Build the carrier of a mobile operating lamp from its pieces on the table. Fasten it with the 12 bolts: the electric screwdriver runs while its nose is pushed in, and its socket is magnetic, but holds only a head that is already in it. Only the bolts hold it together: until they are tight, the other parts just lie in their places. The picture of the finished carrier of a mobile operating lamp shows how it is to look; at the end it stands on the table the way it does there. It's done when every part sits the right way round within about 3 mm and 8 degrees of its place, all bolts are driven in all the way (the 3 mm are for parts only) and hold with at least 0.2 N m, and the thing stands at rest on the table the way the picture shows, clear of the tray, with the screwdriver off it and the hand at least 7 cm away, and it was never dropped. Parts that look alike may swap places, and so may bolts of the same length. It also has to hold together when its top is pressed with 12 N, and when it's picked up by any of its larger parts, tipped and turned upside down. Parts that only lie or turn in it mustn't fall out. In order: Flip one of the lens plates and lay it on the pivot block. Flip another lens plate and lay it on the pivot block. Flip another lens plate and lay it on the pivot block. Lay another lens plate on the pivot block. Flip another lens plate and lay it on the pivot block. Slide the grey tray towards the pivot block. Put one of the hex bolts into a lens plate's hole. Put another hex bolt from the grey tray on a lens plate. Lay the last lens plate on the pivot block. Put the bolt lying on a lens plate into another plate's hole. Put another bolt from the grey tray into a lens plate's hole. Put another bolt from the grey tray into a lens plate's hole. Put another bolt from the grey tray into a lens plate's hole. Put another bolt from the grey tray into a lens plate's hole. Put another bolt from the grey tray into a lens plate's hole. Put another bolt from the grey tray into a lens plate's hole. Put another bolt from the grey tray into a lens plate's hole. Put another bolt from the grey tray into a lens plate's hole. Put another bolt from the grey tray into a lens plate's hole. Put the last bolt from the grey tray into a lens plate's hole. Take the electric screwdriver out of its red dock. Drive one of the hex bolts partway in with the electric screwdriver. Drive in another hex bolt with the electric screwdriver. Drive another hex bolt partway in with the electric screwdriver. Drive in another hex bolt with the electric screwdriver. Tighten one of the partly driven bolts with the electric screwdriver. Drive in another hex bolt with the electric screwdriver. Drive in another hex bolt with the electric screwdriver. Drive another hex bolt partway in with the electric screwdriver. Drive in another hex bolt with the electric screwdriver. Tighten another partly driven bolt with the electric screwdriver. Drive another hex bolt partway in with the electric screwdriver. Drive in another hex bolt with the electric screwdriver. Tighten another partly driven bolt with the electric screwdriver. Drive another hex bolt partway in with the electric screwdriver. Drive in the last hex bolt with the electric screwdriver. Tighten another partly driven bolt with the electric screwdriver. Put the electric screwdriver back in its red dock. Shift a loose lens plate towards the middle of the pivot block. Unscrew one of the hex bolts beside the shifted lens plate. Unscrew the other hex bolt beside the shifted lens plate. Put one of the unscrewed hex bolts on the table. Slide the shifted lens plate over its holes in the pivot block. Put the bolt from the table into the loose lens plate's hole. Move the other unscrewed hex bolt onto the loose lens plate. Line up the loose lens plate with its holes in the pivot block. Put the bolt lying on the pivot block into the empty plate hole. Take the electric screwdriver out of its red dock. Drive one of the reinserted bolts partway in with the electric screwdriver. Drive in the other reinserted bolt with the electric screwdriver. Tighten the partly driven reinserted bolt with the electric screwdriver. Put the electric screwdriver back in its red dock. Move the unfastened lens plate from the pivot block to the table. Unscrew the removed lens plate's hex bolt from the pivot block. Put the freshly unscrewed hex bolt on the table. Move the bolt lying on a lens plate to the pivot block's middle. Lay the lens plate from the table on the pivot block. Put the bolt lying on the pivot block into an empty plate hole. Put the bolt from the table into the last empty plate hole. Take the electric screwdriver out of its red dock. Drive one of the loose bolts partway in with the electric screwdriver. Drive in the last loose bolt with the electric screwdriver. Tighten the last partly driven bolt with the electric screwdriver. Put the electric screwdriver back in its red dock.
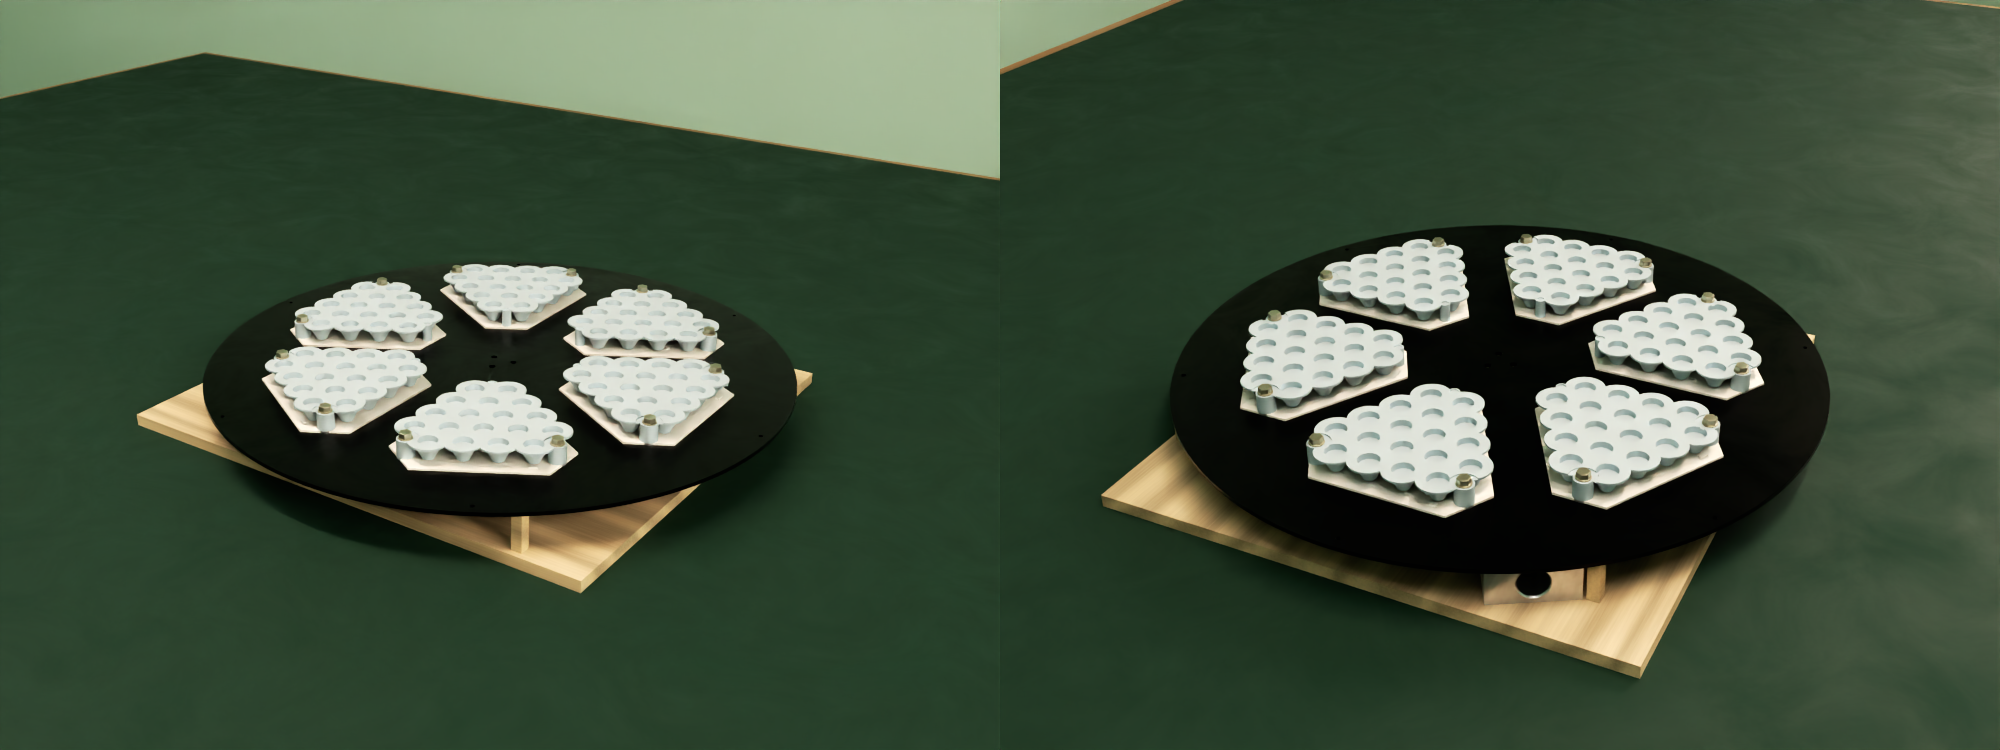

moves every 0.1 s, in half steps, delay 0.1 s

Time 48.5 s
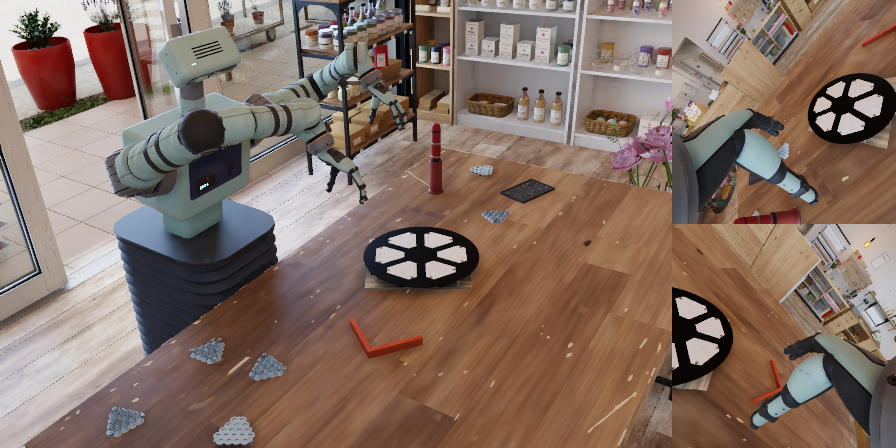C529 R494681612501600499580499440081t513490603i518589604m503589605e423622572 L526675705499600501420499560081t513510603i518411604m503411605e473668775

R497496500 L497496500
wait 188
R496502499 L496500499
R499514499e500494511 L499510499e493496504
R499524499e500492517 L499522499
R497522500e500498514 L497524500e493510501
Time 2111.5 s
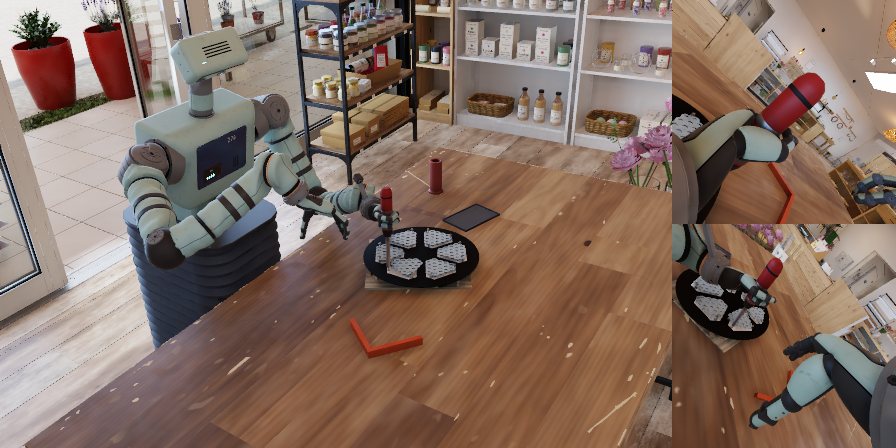C529 R478700598502600500600498496081t513489603i518587605m503589605e394686569 L514710617466494406406492534000t529447586i517470559m505470557e468740722

L500486503
L499482504
L499484504
L500484503
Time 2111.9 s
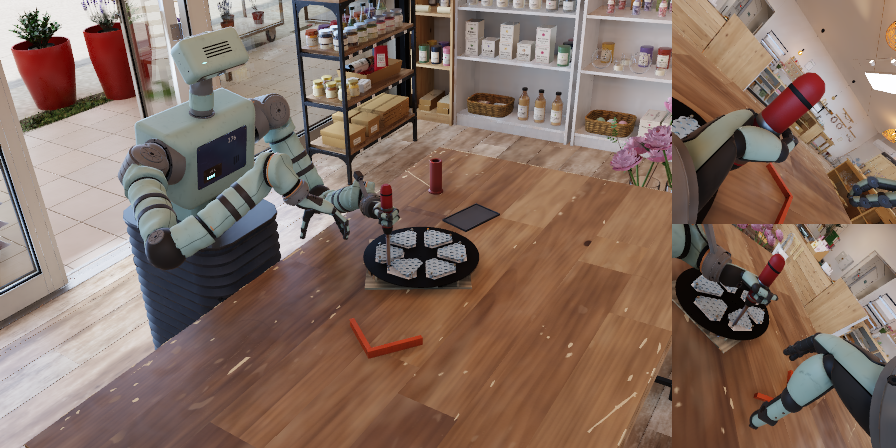C529 R478700598502600500600498496081t513489603i518587605m503589605e394686569 L515707617466494406406492534000t529447586i517470559m505470557e470739722

L500488500
L499492501
hold
hold
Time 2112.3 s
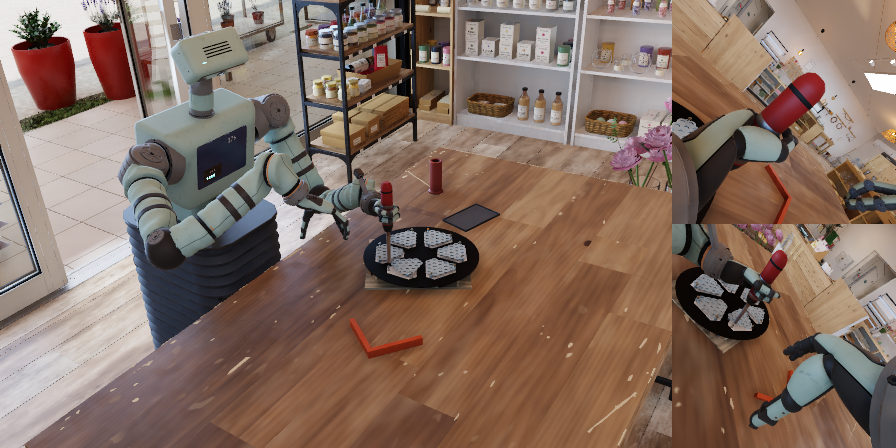C529 R478700598502600500600498496081t513489603i518587605m503589605e394686569 L515706617466494406406492534000t529447586i517470559m505470557e470739722

L499496501
hold
hold
Lm500492491
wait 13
Li501491489m501492492
hold
hold
hold
hold
Lm500492491
hold
hold
hold
hold
hold
hold
hold
hold
hold
Li502492489
hold
hold
hold
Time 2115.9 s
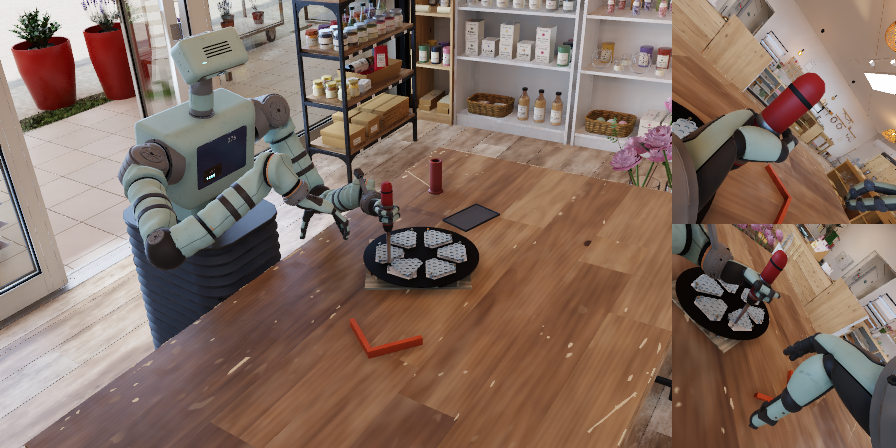C529 R478700598502600500600498495081t513489603i518587605m503589605e394686569 L515706617466494406406492534000t529447586i516470559m505470557e471739722

hold
hold
hold
hold
hold
hold
hold
Li502492488
hold
hold
hold
hold
hold
hold
hold
hold
hold
hold
hold
hold
hold
hold
hold
hold
hold
hold
hold
Li501492489
hold
hold
hold
hold
hold
hold
hold
hold
hold
hold
hold
hold
hold
hold
Li502492489
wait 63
Li501492489
hold
hold
hold
hold
hold
hold
hold
hold
hold
hold
hold
hold
hold
hold
hold
Li502492489
hold
hold
hold
hold
hold
hold
hold
hold
hold
hold
hold
hold
hold
hold
hold
hold
hold
hold
hold
hold
hold
hold
hold
hold
hold
hold
hold
hold
hold
hold
hold
hold
hold
hold
hold
hold
hold
hold
hold
hold
hold
hold
hold
hold
hold
hold
hold
hold
hold
hold
hold
hold
hold
hold
hold
Lm500492492
hold
hold
hold
L497492503
L497488503
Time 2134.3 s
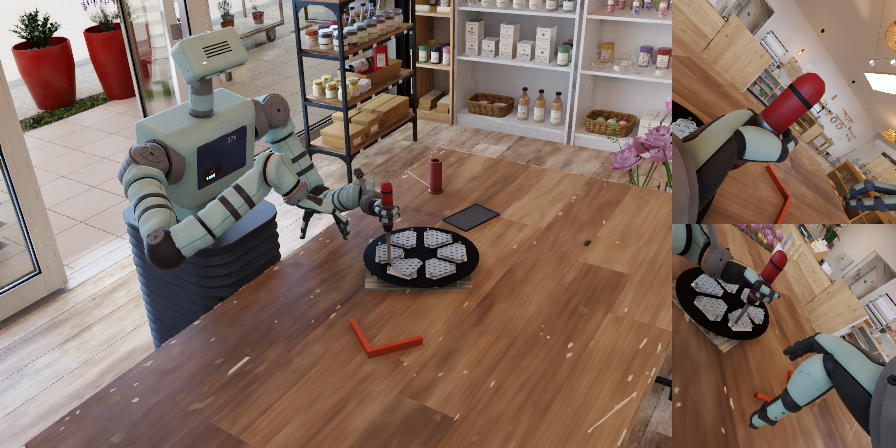C529 R478700598502600500600498495081t513489603i518587605m503589605e394686569 L515706617466494406406492534000t529447586i517470559m504470557e470739722

L501486499501506499500
L507484493500512500500
L517488489500520500500
L524492485501528499500
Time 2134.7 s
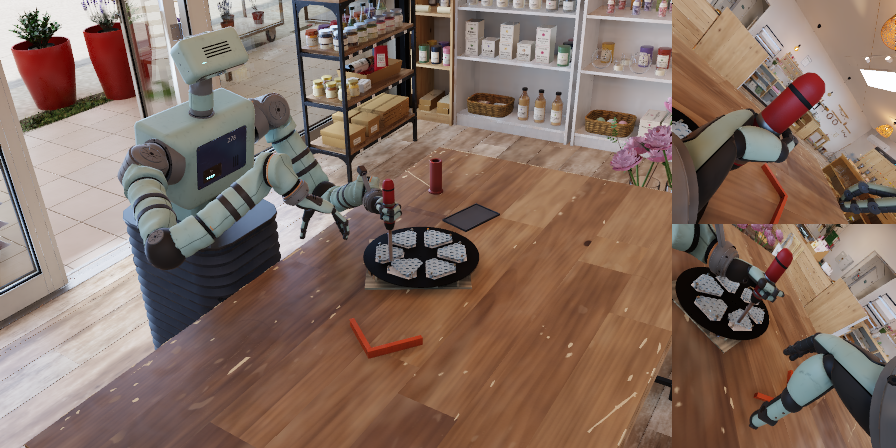C529 R478700598502600500600498495081t513489603i518587605m503589605e394686569 L516704615458494410410492543000t529447586i517470559m504470557e480734724

L530494482503530500500
L536496482503530500500
L533498485501528499500
L524498485501524499500
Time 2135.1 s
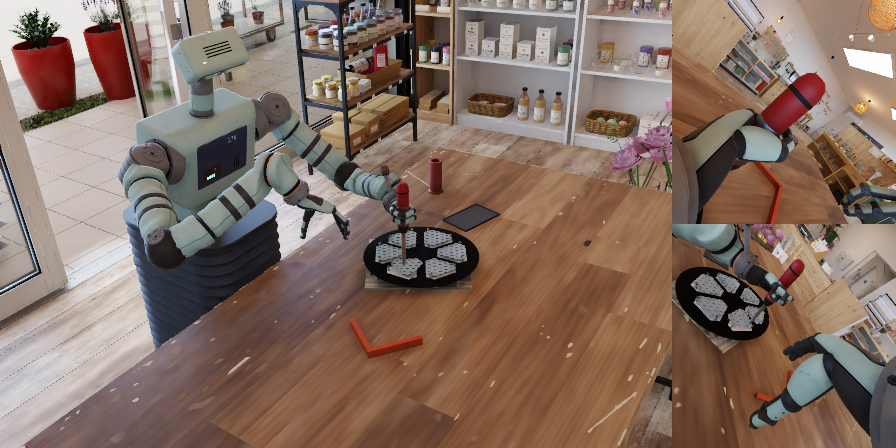C529 R479700599502600500600498495081t513489603i518587605m503589605e394686569 L523704611438494421422492562000t529447586i517470559m504470557e495721723

L511498489500518500500
L503500497m501492491
L499500501501502499500
hold
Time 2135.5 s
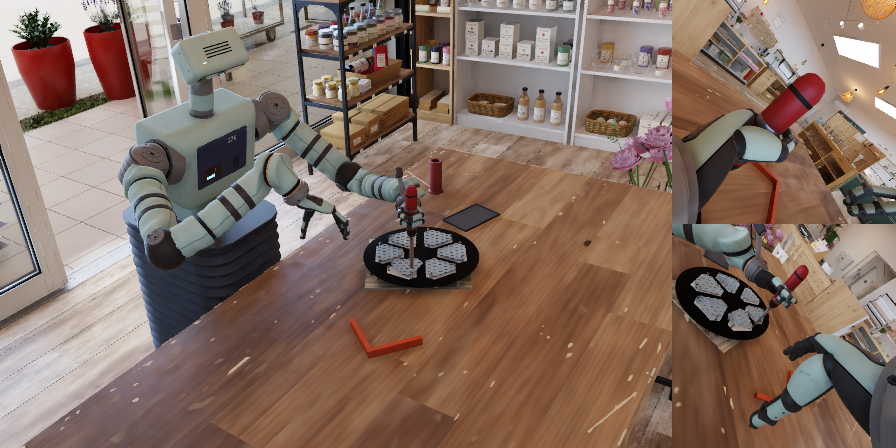C529 R478700598502600500600498496081t513489603i518587605m503589605e394686569 L525705609432494427428492568000t529447586i517470559m505470557e495720718

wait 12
Lm500492492
hold
hold
hold
hold
hold
hold
hold
hold
hold
Lm500492491
hold
hold
hold
hold
hold
hold
hold
hold
hold
hold
hold
Li501492488
hold
hold
L497496503499506499500
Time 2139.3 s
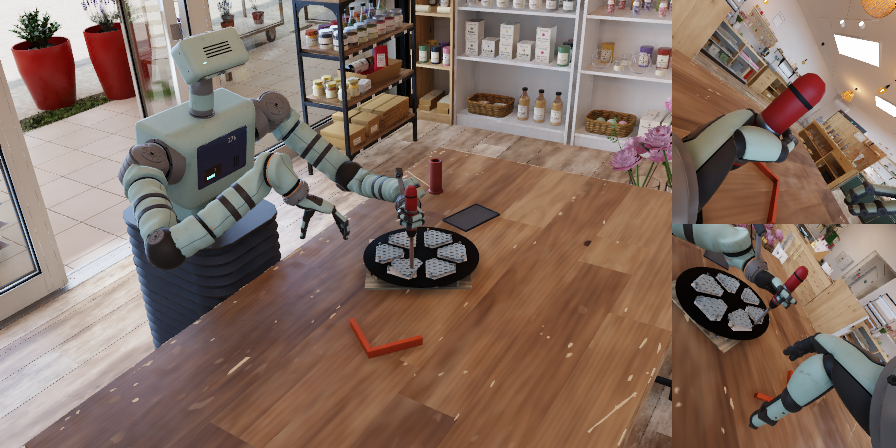C529 R478700598502600500600498496081t513489603i518587605m503589605e394686569 L525705609432494427427491568000t529447586i516470558m504470557e495720718

L496498504500512500500
L493500504501518499500m501492492
L494500506501524499500
L494500508500528500500
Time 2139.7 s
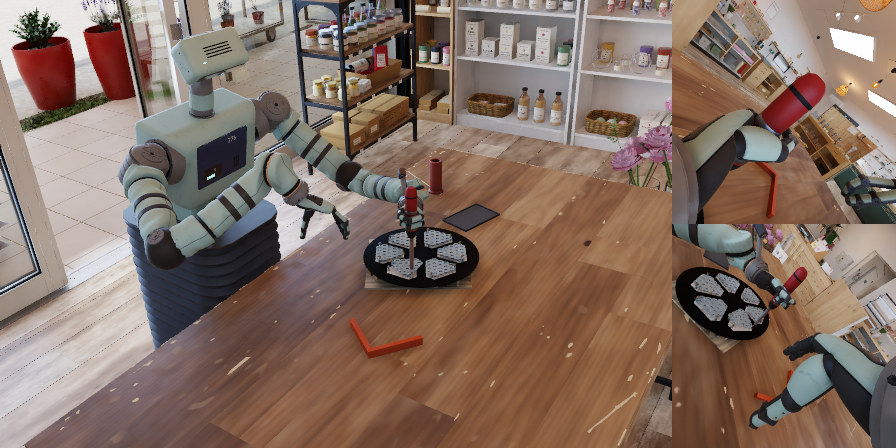C529 R478700598502600500600498495081t513489603i518587605m503589605e394686569 L524706609424494435435492576000t529447586i516470558m505470557e496717714

L494500508500528497500
L494500508500526497500
L494502508501524499500i502492489
L494502506501516499500
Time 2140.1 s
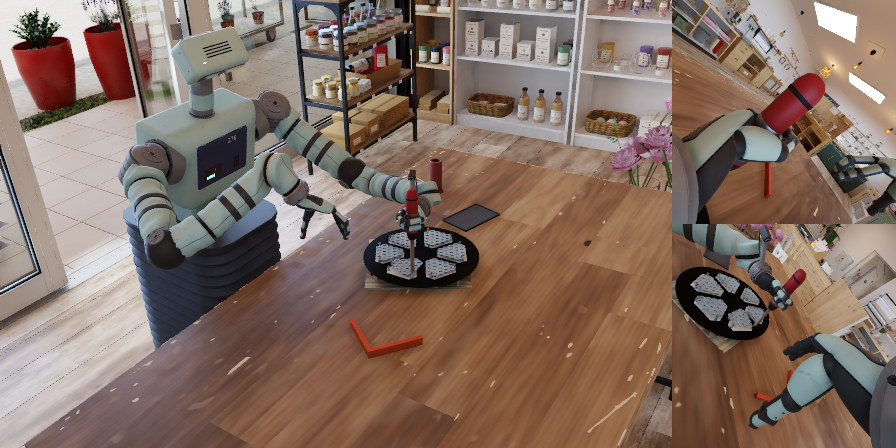C529 R478700598502600500600498495081t513489603i518587605m503589605e394686569 L523707611413494452452492587000t529447586i516470558m505470557e498711708

L496502504
L496500504
L497500503
hold
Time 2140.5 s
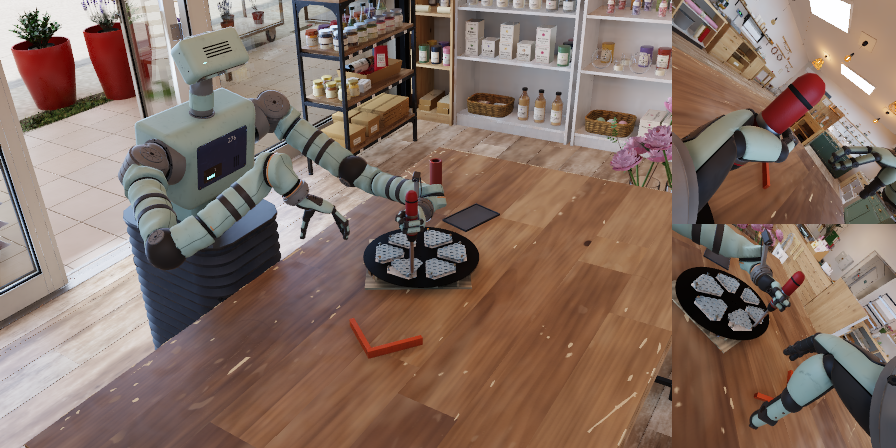C529 R478700599502600500600498496081t513489603i518587605m503589605e394686569 L522708612410494456456492590000t529447586i517470559m505470557e498711707

L499500501
hold
hold
hold
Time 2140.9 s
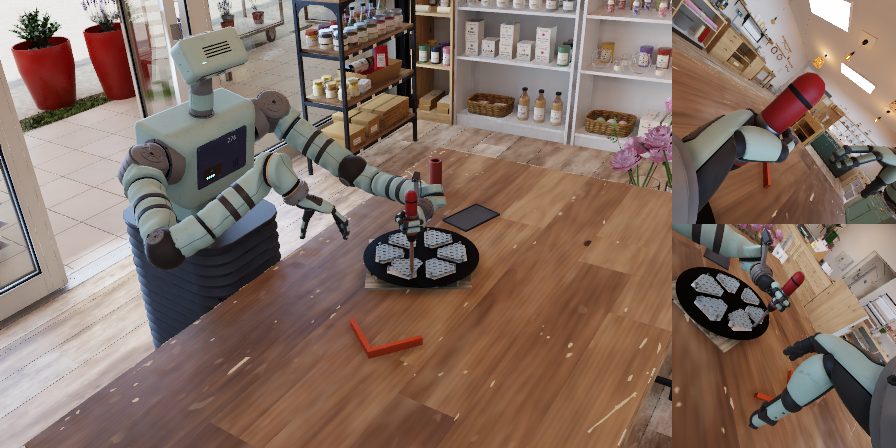C529 R478700598502600500600498495081t513489603i518587605m503589605e394686569 L522708611410495456457492590000t529447586i517470559m505470557e498710707

Lm500492492
hold
Li501491489
hold
hold
